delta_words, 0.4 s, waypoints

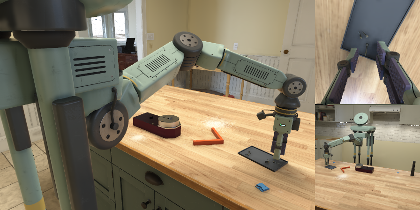R 429 412 683, 0 100 0, 54 0 84, 33. Base. Camera 1222, 0 32 95, 100 1 0

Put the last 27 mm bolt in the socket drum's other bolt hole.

R right 1 down 17 near 1 close 22 B500500500
